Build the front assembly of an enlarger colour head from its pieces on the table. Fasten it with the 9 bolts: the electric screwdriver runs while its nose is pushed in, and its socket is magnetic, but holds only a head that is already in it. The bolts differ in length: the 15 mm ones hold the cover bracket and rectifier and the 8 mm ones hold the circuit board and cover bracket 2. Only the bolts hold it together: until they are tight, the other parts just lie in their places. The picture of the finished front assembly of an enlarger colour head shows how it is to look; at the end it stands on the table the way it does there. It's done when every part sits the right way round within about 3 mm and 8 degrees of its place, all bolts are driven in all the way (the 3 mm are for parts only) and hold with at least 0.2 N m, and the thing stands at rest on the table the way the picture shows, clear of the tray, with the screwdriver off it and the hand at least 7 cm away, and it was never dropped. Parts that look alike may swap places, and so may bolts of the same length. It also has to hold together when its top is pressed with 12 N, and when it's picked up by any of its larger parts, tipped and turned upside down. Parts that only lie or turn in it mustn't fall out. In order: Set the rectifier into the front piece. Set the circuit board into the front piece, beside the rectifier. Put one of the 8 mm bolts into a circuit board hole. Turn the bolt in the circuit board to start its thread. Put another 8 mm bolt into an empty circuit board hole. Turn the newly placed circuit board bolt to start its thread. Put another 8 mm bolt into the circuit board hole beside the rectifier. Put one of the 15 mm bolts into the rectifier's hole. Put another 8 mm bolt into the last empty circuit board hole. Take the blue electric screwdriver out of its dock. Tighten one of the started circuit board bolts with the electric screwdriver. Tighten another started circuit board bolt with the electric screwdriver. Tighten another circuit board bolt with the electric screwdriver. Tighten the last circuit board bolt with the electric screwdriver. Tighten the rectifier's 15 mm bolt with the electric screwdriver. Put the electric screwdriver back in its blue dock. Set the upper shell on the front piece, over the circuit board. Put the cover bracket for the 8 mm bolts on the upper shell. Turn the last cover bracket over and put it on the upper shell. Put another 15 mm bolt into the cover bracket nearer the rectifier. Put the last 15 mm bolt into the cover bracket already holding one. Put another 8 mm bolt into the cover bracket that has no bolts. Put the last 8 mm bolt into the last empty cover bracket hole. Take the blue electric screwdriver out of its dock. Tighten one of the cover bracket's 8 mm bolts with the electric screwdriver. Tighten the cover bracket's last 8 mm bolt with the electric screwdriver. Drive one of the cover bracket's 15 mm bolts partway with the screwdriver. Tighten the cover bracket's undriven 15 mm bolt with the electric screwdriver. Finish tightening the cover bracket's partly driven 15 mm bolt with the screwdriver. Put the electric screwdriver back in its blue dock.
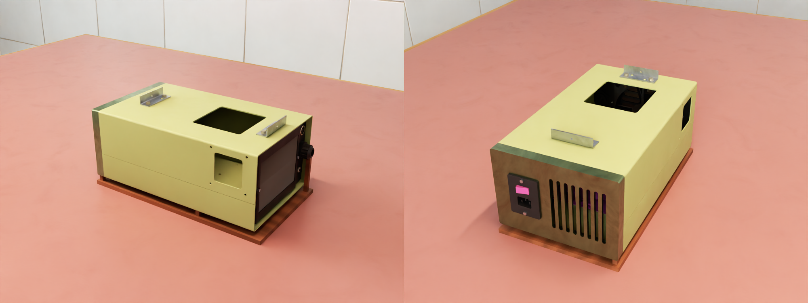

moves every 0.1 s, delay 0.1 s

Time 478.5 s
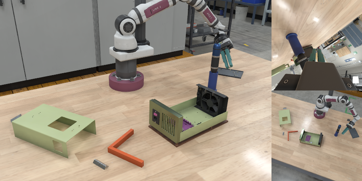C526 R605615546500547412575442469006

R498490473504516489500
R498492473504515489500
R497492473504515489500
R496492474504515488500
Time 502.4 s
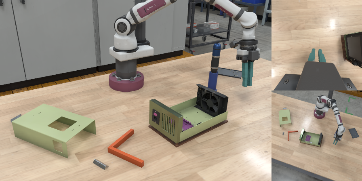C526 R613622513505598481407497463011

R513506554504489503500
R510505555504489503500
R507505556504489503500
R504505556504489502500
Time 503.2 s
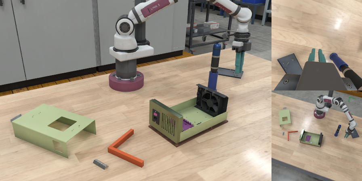C526 R618626559501600490424494435011

R499507555504489502500
R498506556504489502500
R497506556504489502500
R497505556504488502500
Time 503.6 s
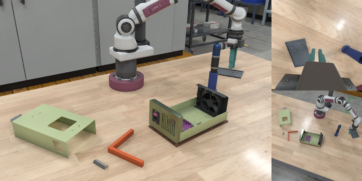C526 R617629581499600495435495424011

R497506556504489501500
R497508555504489501500
R496510551504490501500
R497515538503492500500
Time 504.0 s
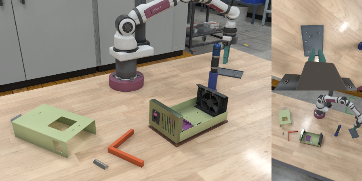C526 R616631603497600499448497415011

R498520524502495500500
R499521512
R501517504
R501511500
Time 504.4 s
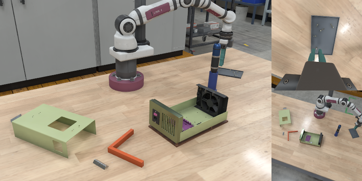C526 R615639610497600500452499412011

hold
hold
hold
hold
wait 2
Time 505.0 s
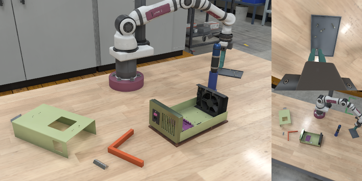C526 R615640610497600500452499412011

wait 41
R500501500
R500503500
R500505500500502500500
R500508500500503500500
R500508500500503500500
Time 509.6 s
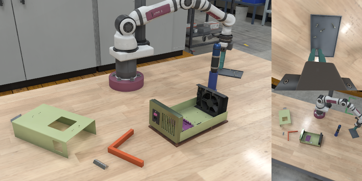C526 R615642610497600500450499413011

R500506500500502500489
R501503500
hold
hold
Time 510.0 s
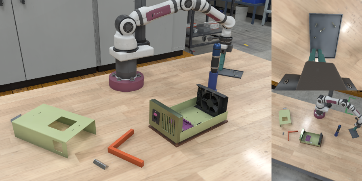C526 R615644610497600500448499414006

hold
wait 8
R500498500500501500500
R500494499500503500500
R499492498500508500500
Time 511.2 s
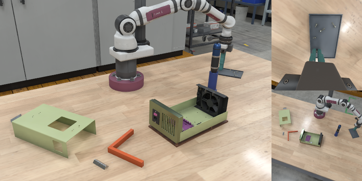C526 R615643610498600500447499415006

R499494498500514500500
R499497498500518500500
R499499497500520500500
R499500497500520500500
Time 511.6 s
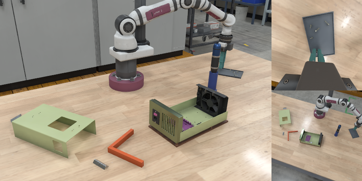C526 R615641609498600501429499430006

R499500497500520500500
R499500497500520500500
R499500497500520500500
R499500497500519500500
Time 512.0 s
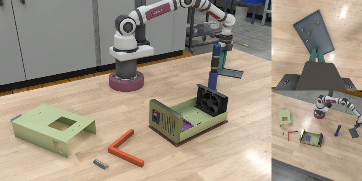C526 R614641607498600501412499453006

R499500496500519500500
R499500496500520500500
R499499497500520500500
R499499497500520500500
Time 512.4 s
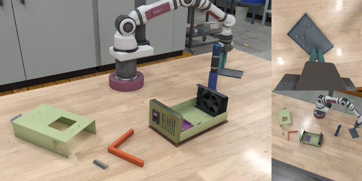C526 R614641606499600502402499479006

R499500497500520500500
R499501497500520500500
R499500497500520500500
R499500497500520500500
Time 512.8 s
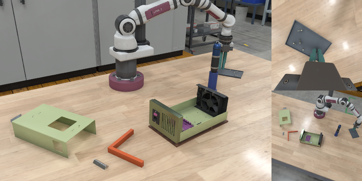C526 R613641605499600502400499508006

R499500497500520500500
R499500496500520500500
R500499496500519500500
R500500497500519500500
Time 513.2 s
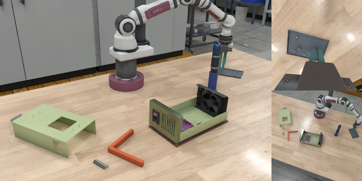C526 R613641604500600502407499536006

R499500497500520500500
R498500497500520500500
R499500497500520500500
R499501497499519500500
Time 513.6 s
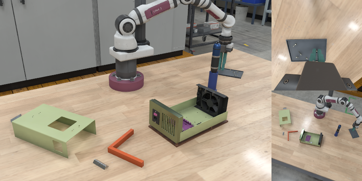C526 R612641603500600502421499561006

R499502497499519500500
R499504498500516500500
R499507499500509500500
R499508500500503500514
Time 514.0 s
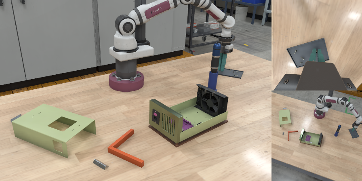C526 R612643602500600501435499576006

R500505500500501500506
R500501500
hold
hold
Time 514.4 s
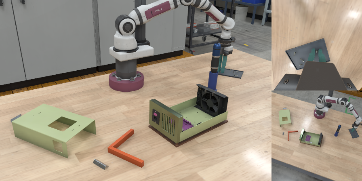C526 R612644602500600501436499577012

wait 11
R501496500501500500500
R501491500502499499505
R502490500507499496500
R504494501512498493500
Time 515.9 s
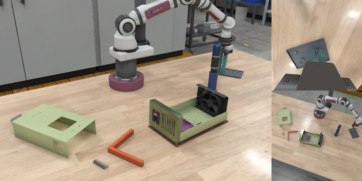C526 R612642602501600503435498576017

R505497501515498491500
R503498501515498491500
R502498500513499491500
R502498500512499491500
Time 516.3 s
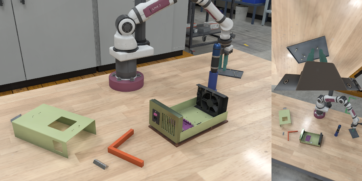C526 R613640602513596524433491574017

R502499501510499491500
R502500501509500492500
R502500502509500493500
R502499502508500493500
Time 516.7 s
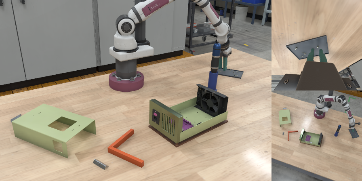C526 R614640603524590537431489572017

R502499502507500493500
R501499502507500493500
R501499502507501493500
R501498502506501493500
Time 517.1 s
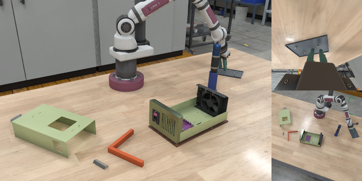C526 R615640604533583546430489571017

R500498503506501493500
R500498503506501493500
R500498503506501492500
R500499503506501492500
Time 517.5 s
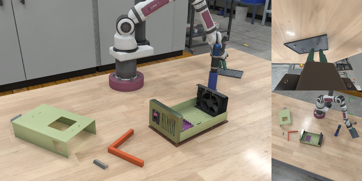C526 R615639605542575551431490571017

R499500503506502491500
R498500502506502491500
R498500501507502490500
R498500499507502488500
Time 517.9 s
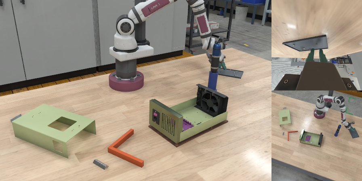C526 R615639606552564556431492572017

R498500496508503486500
R497501493508504485500
R497501493507504487500
R497500494505503490500
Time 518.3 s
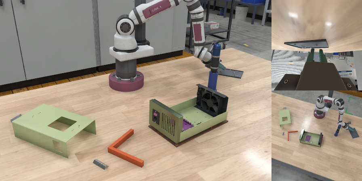C526 R614639604566547559434497575017

R498499496503502494500
R499500499
R500500500501500499500
hold
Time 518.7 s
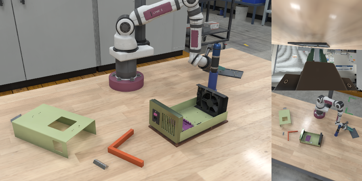C526 R613639603570540559436499577017

hold
hold
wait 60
R500502500500499500500
R500504500500498500500
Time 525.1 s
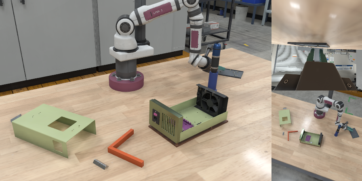C526 R613639603570539560435499576017

R499506501500497500500
R498507501500496500500
R499507500500496500500
R499506500500497500500
